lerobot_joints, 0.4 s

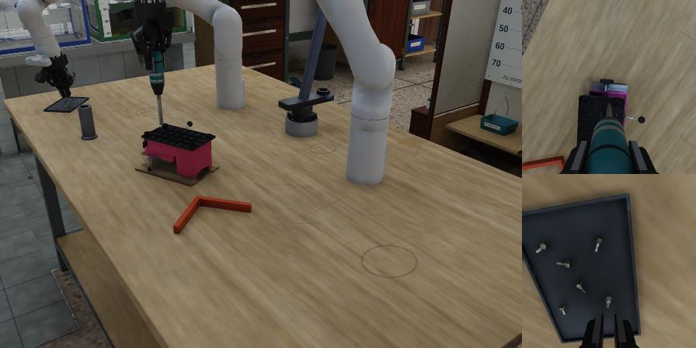R joints -25 57 13 67 4 61 69, 525 -694 44, -20 -16 -97, 62 -78 0, 10. L joints 49 31 10 70 -5 79 20, 440 -34 279, 0 0 -100, -87 -50 0, 36. Camera 906 1118 586, -50 -74 -46, -83 56 0
{"right_j1.pos": -24.8, "right_j2.pos": 56.9, "right_j3.pos": 13.0, "right_j4.pos": 67.2, "right_j5.pos": 3.7, "right_j6.pos": 61.3, "right_j7.pos": 69.1, "right_grip.pos": 12, "left_j1.pos": 49.3, "left_j2.pos": 31.0, "left_j3.pos": 9.8, "left_j4.pos": 70.1, "left_j5.pos": -4.8, "left_j6.pos": 79.3, "left_j7.pos": 20.2, "left_grip.pos": 43}

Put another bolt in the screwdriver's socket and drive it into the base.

{"right_j1.pos": -24.7, "right_j2.pos": 58.3, "right_j3.pos": 13.9, "right_j4.pos": 66.1, "right_j5.pos": 2.1, "right_j6.pos": 62.1, "right_j7.pos": 64.8, "right_grip.pos": 12, "left_j1.pos": 49.4, "left_j2.pos": 30.9, "left_j3.pos": 9.7, "left_j4.pos": 70.7, "left_j5.pos": -4.8, "left_j6.pos": 78.7, "left_j7.pos": 20.1, "left_grip.pos": 31}
